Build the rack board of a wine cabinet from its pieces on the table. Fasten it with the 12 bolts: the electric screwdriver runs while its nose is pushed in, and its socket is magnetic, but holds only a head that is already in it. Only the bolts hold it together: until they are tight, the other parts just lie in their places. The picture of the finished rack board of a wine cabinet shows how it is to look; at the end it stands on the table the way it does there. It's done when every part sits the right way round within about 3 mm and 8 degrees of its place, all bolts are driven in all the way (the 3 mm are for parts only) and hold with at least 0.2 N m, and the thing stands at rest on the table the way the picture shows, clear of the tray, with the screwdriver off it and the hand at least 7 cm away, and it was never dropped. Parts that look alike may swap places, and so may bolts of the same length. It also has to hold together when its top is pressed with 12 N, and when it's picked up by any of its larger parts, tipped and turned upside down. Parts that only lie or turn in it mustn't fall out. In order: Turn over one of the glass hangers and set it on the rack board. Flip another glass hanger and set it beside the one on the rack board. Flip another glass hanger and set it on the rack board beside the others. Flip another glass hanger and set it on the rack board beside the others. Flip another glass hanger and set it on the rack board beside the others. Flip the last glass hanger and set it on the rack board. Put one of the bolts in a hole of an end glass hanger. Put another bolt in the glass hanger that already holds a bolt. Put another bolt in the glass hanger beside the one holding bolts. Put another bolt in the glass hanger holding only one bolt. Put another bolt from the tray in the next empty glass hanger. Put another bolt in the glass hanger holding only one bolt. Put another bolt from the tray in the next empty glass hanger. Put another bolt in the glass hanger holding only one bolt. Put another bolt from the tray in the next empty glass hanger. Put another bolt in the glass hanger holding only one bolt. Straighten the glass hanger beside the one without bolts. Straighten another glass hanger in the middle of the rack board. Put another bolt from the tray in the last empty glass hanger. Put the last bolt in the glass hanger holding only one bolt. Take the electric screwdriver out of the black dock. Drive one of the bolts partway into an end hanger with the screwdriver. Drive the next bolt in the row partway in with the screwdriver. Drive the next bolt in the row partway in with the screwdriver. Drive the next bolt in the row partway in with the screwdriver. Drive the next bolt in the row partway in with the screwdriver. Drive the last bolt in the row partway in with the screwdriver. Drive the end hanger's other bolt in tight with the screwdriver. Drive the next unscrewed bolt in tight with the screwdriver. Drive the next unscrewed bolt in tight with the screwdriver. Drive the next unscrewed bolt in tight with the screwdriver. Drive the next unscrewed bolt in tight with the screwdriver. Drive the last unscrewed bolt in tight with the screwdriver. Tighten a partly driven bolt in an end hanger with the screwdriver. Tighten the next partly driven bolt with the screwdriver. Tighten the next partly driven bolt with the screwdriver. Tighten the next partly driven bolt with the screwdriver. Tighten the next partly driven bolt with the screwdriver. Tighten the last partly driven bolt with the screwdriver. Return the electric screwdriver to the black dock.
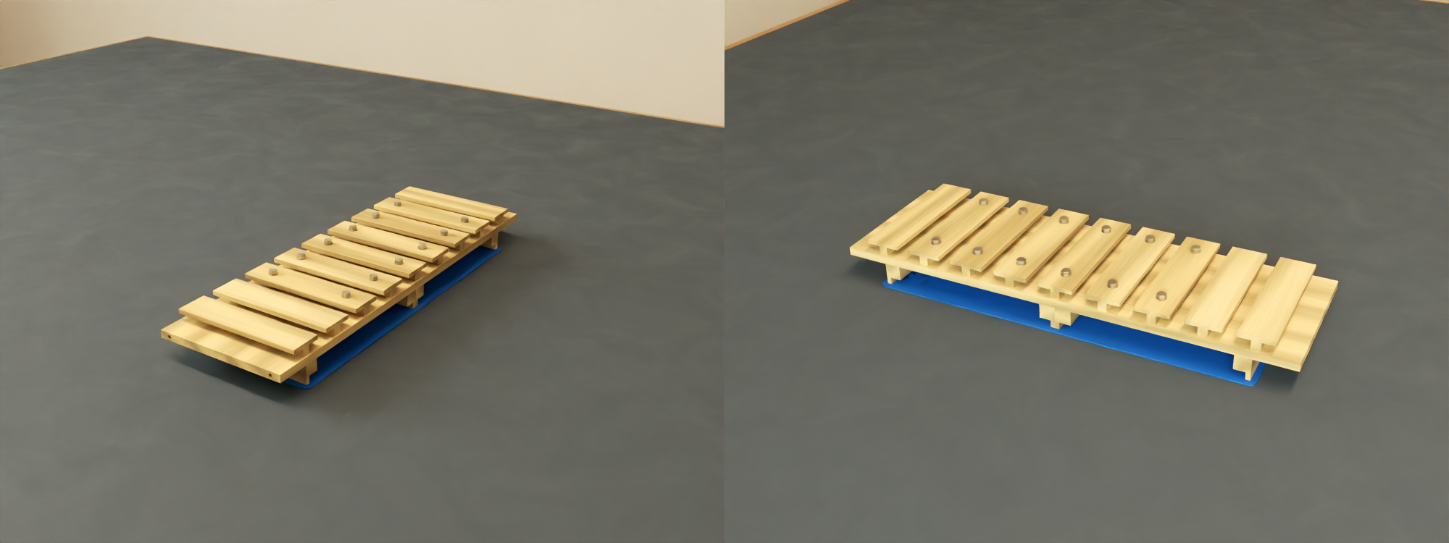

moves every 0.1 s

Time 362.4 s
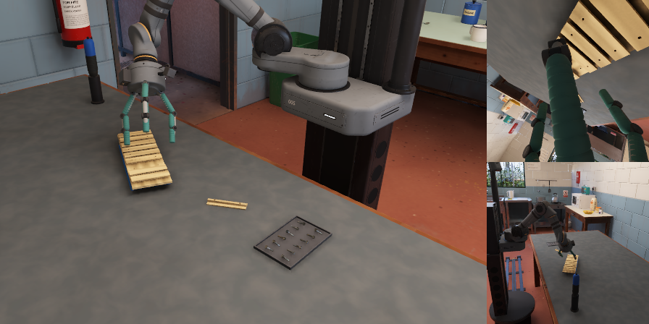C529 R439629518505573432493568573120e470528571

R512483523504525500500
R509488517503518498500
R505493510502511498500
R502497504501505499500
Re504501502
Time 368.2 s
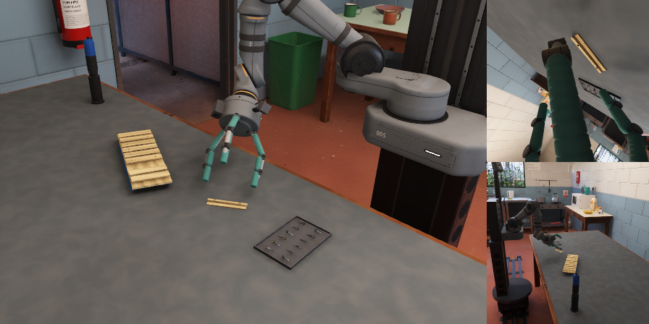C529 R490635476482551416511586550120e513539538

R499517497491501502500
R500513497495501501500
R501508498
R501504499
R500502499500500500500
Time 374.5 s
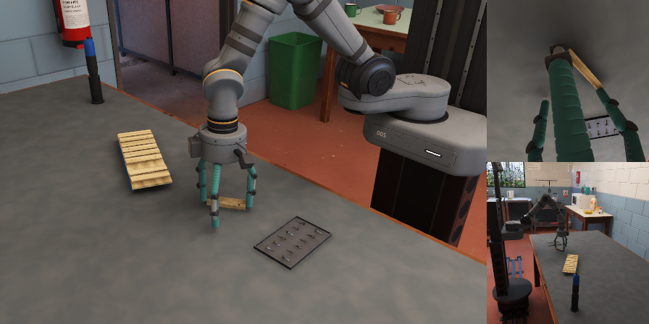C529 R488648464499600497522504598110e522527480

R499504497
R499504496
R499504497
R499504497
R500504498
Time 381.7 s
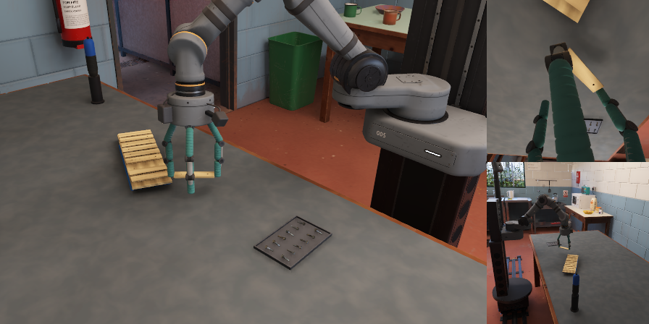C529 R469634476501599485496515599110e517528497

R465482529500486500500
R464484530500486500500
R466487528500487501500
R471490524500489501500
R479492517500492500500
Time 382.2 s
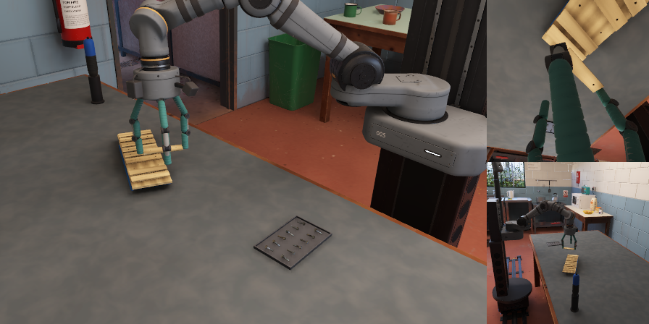C529 R452626491505599485472516595110e506539507

R485495510500495500500
R492498504500497501500
R497500501
hold
hold
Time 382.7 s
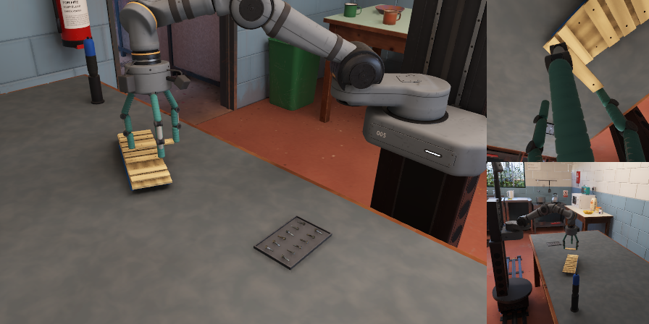C529 R448624494505599485466516593110e502544508

hold
hold
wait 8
B500496500
B500485500
R499500501 B501473500
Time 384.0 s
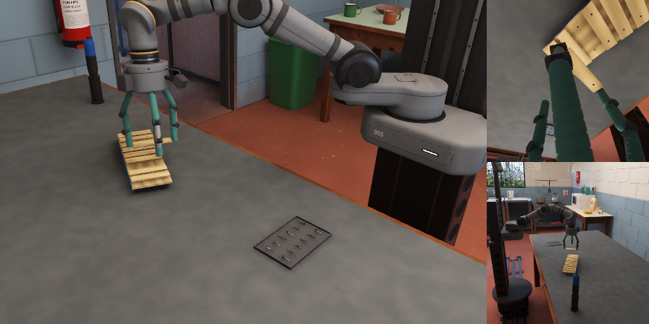C529 R446624497505599486466515593110e501544510

B501470500
B501479500
hold
hold
hold
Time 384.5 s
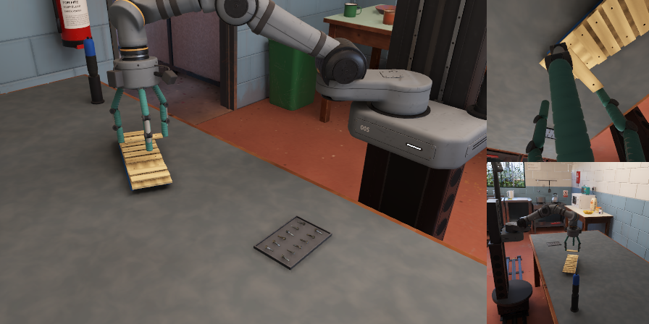C529 R440624502505599485466515593110e494545516

hold
hold
hold
hold
hold
hold
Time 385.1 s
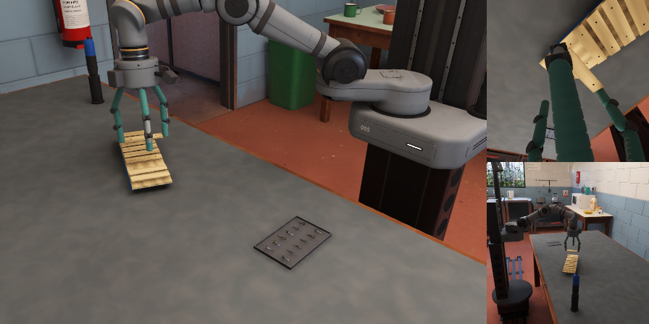C529 R440624502505599485466515593110e495544516

hold
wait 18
R500505500
R499510500
R498520500
R497528499
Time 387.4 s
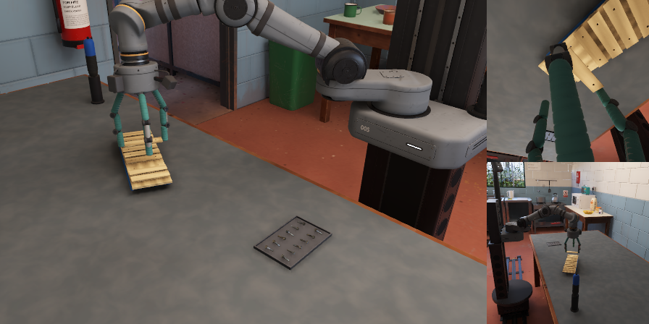C529 R439629502505599485466515593110e494546516

R500530499
R501526499
R502519499
R502513499
R501507499
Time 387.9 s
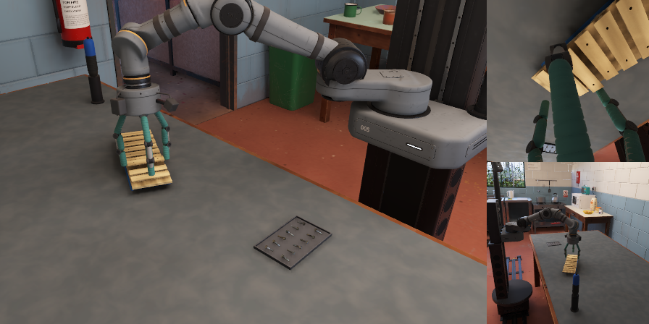C529 R440641501505599485466516593110e492550515

R500504499
hold
hold
hold
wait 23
R500501501499500499500
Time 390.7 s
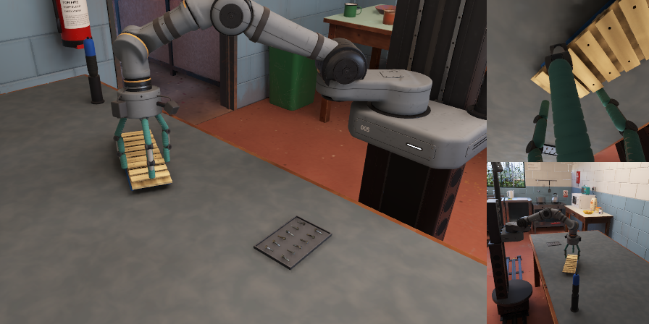C529 R440642501505599485466515593110e492550515

R499501502498500499500
hold
hold
hold
hold
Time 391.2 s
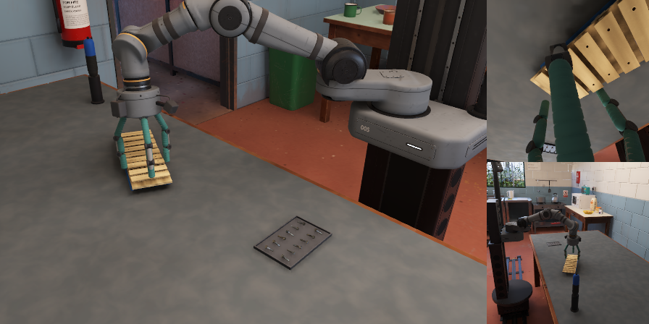C529 R440642502506598484467517593110e491551516

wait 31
R500501500
R500502500
R500502500
hold
hold
hold
hold
hold
hold
hold
hold
hold
hold
hold
hold
hold
hold
hold
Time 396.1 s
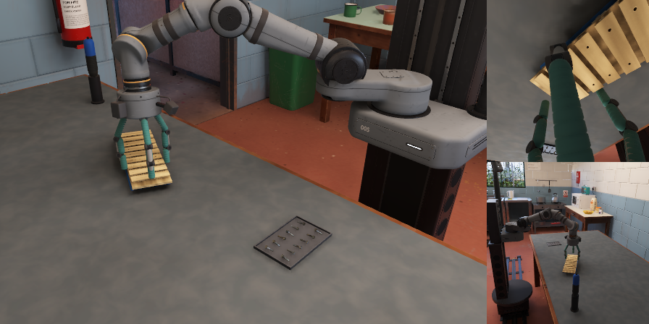C529 R440643502506598484467517593110e491551516

R500500500500500500507
hold
hold
hold
hold
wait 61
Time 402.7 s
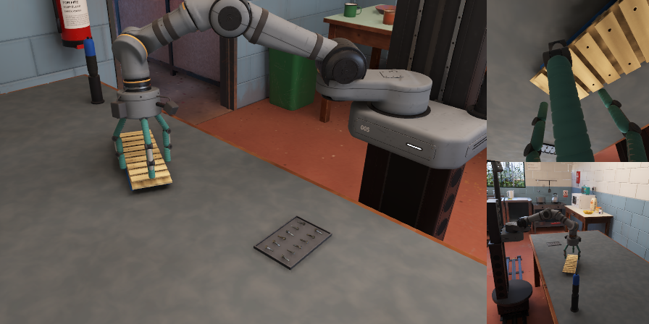C529 R440643502506598484467517593117e491551516

R501498500
R501494500
R502489499
R503484498
R508477495
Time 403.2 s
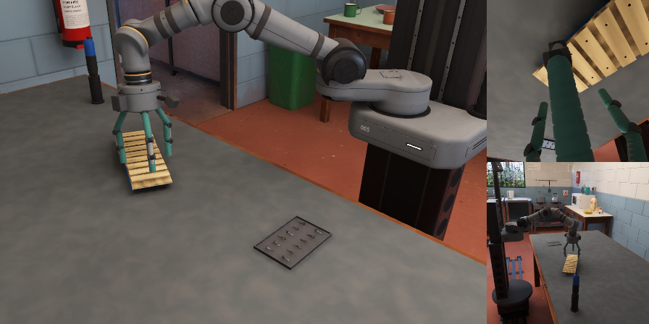C529 R441639501506598484467517593117e493548516

R513472491500499500500
R520472486500498500500
R526476481500497499500
R532482476501495499500
R537488471501494499500
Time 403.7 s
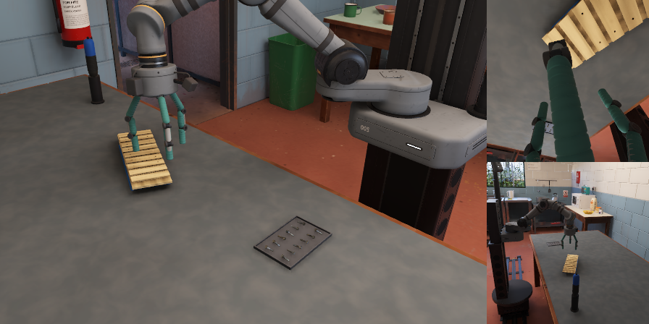C529 R454625492506599484461517591117e503533511

R541493470501493499500
R541496473501493499500
R540498474501493499500
R539499474501493499500
R538499472500493499500
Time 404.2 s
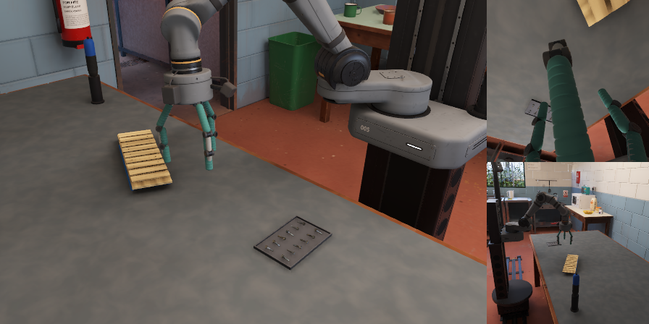C529 R475623477507599487450515585117e517521503

R538499471500493499500e522491487
R538497471501493499500
R538495471501493499500
R538494470500493500500
R539495470500493500500
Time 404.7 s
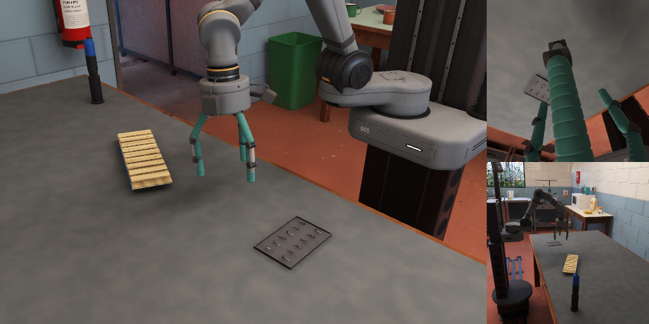C529 R496621461508599489439514578117e530516495

R540495472501493500500
R540495473501493499500
R540494472500493499500
R540494471500494499500
R536495474500495500500
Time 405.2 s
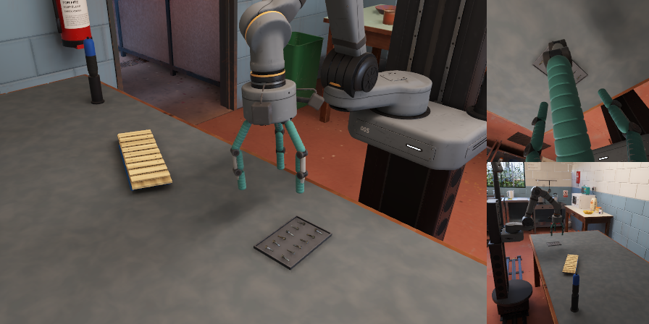C529 R517618446509599491430513571117e543512488

R530497479500495500500
R521499486500496499500
R514500491500497499500
R507500496
hold
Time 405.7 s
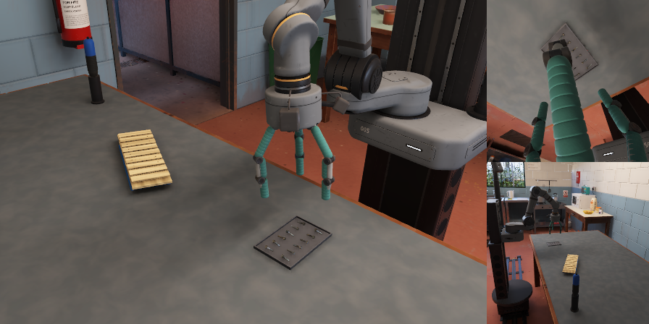C529 R526618440510599492427513567117e548511485

hold
hold
hold
hold
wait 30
R501504499500500500460
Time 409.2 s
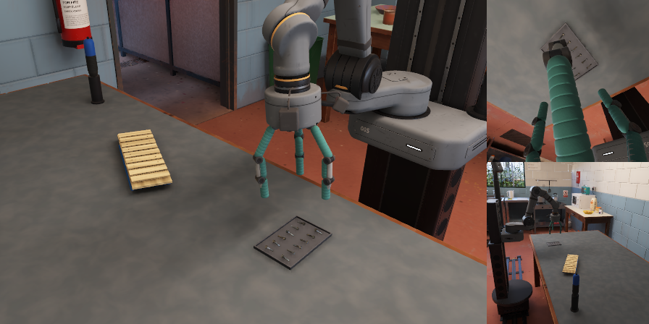C529 R525618440510599491427513567117e548511485

R503518494500498500460
R506532490500496500460
R506538488500495501460
R506534490499495501460
R504520495499497500460
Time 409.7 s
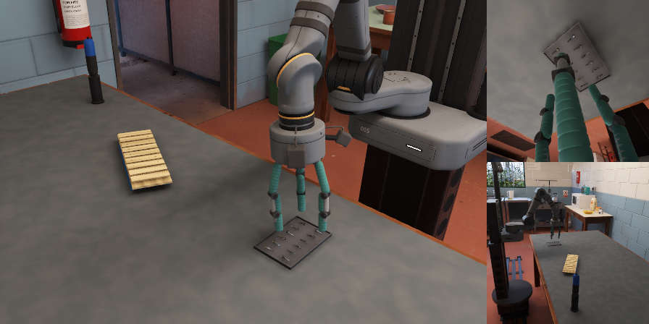C529 R529634435511599493422513561076e543516474

R501506499499499500460
R499500500499500501460
R500499500500500500460
R500500499500500500460
R500500500500500500466
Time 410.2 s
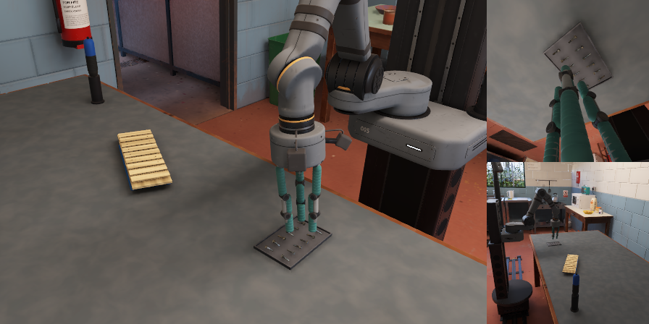C529 R528635435510599492422513561031e543516473

hold
R500500500
hold
hold
hold
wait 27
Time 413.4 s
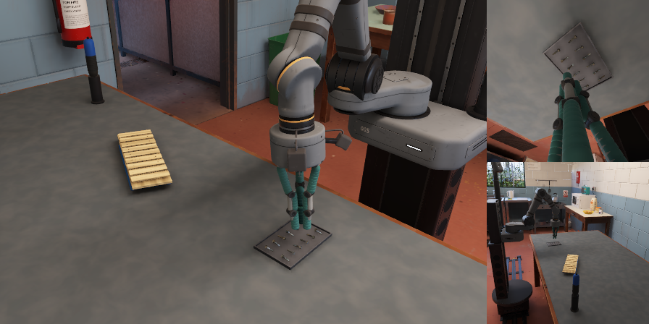C529 R528634435510599492422513561011e543516473

R501507500
R501516500500499500500
R502523499500498500500
R502527500500497500500
R502522500
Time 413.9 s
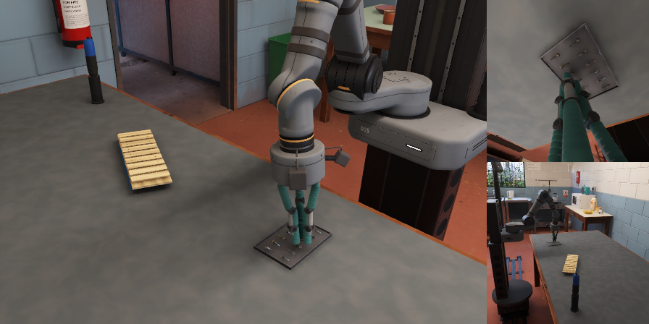C529 R529645435511599493420513558011e539521467

R500514500
R500507500
R500505500
hold
hold
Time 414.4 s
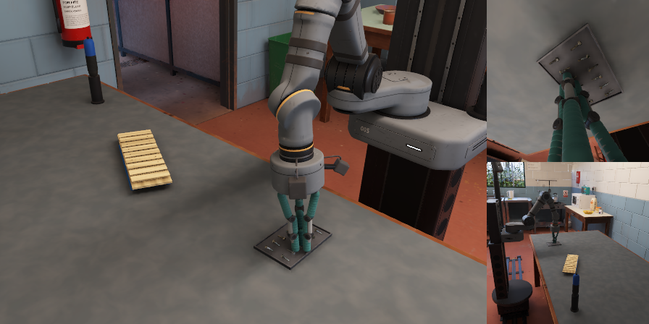C529 R529648435511599492420513558011e537523464

hold
hold
hold
hold
hold
R500501500
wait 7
R500501500500499500490
hold
R500501500500500500500
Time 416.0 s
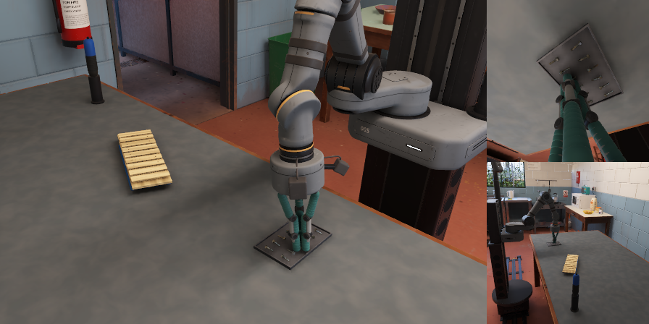C529 R529649435511599492419513558006e537523464

hold
hold
hold
hold
hold
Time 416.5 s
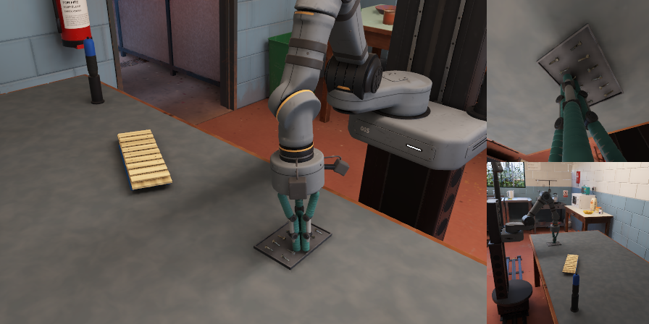C529 R529649435511599492420513558005e537523464

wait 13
R500498500
R499496499
R499493500
R498490502499501499500
R493488508498504498500
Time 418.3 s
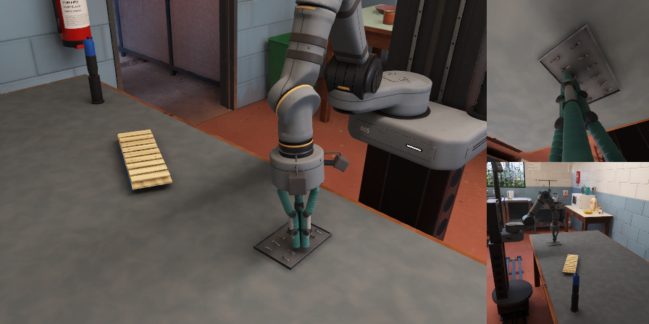C529 R529646435511599492420513558005e538522466

R487489514497508496500
R478491522495512494500
R470494529493516492500
R466496533492518492500
R465496533491519492500
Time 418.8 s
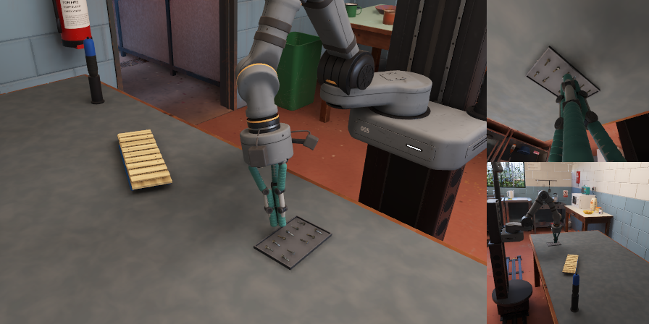C529 R516641447518596478438528573005e527521484

R464495533490519493500
R463494535489520494500
R463494537489520495500
R464495536489519495500
R464496535488519496500
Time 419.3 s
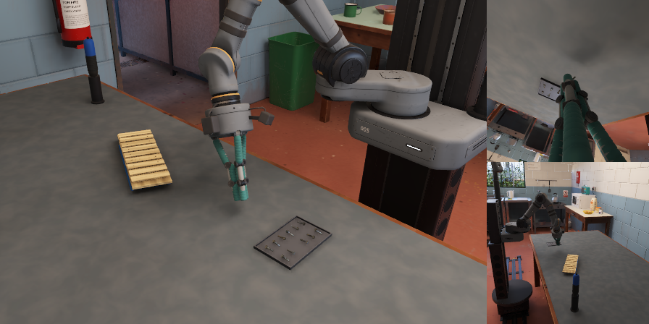C529 R497638466517587454471549582005e515524509

R464497535488520497500
R465497535488520498500
R466497535488520499500
R467497535488520500500
R467496536488520501500
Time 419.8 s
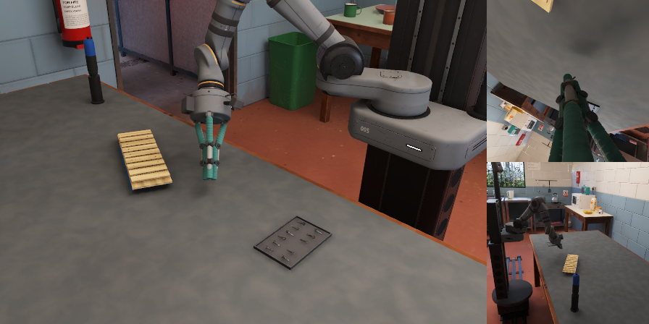C529 R478637485498574432503568573005e508530533

R467496536488519502500
R466496535488520503500
R466497533488520504500
R466497533489520504500
R465497533489520505500
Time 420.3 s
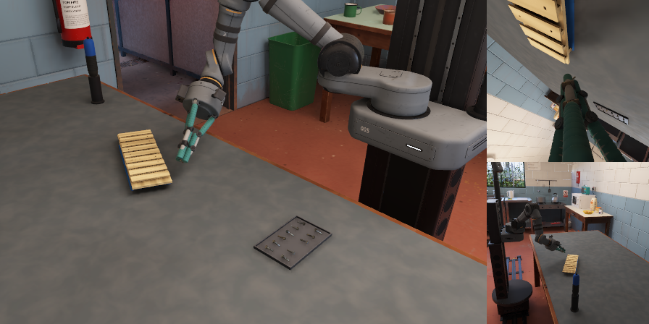C529 R460635504468556424522583552005e505539553

R466498533489520506500
R466498533490520507500
R464497534490520507500
R465497533491520508500
R466497532491520509500
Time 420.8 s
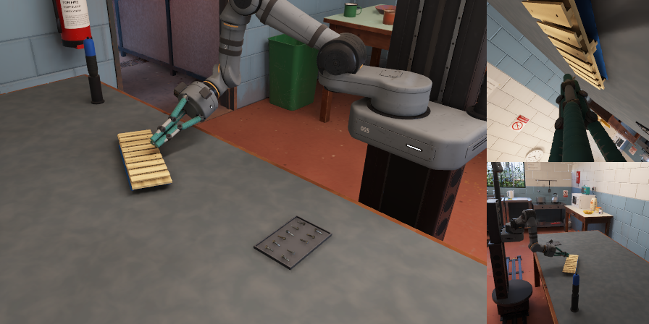C529 R441633522436536432525593526005e503550565

R467496532492520509500
R467496533493520510500
R469498531494519510500
R472501528495518509500
R477505523496515508500
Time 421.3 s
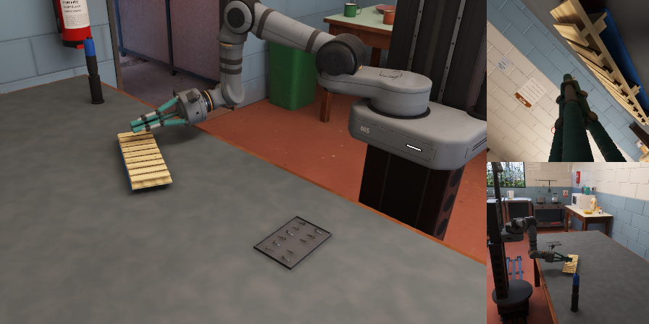C529 R424632540411515456513599506005e499563567

R483509516497511506500
R489511509498507504500
R494511502
R498509498
R499506498
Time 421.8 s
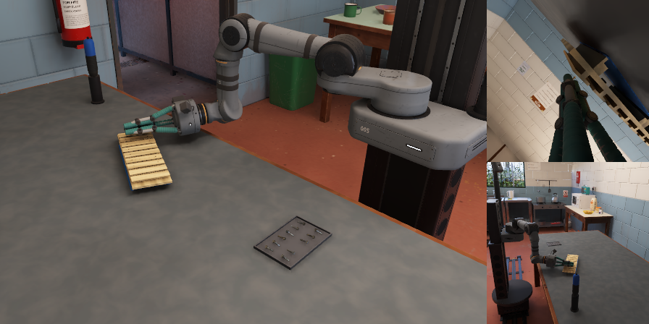C529 R419637545406508466507600502005e497573566

R500503499
R500501499
hold
hold
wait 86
R500501500
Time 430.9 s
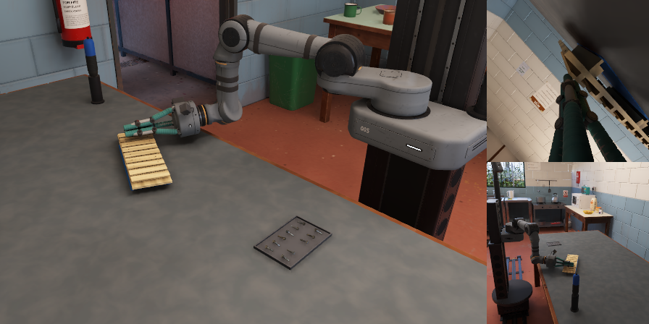C529 R419638545406508466507600502005e496574565

R499503500501500500500
R498504500
R498505500501500499500
hold
hold
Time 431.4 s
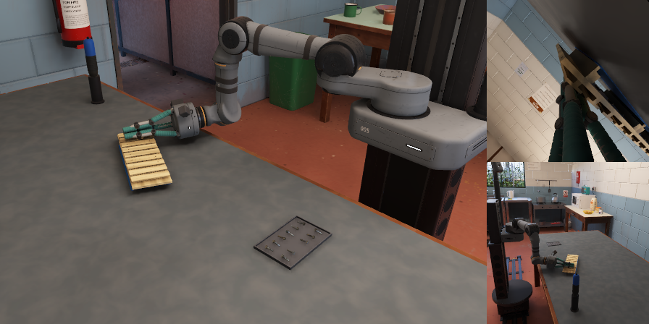C529 R418640545406509466508600504005e496575565

hold
hold
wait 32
R500500500500500499500
R500501500500500498500
hold
